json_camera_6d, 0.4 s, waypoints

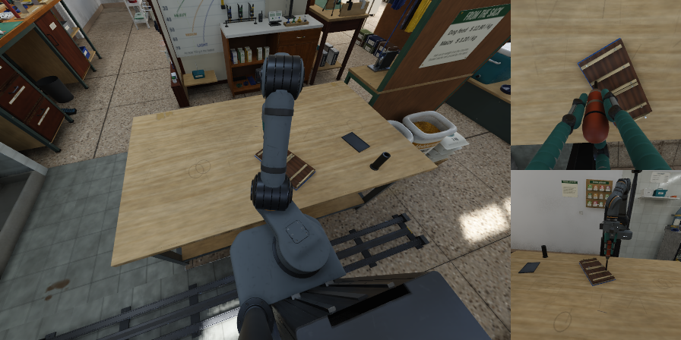R 77 -144 847, 0 56 83, 55 -69 47, 33. Base. Camera 798, 0 -56 -83
{"arm": {"position": [0.077, -0.144, 0.847], "rotation": [-0.835, -0.457, 0.304, 0.550, -0.693, 0.467], "gripper": 0.033}, "base": [0.000, 0.000, 0.000]}

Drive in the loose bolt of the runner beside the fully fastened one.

{"arm": {"position": [0.077, -0.142, 0.851], "rotation": [-0.835, -0.458, 0.305, 0.550, -0.693, 0.467], "gripper": 0.000}, "base": [0.000, 0.000, 0.000]}
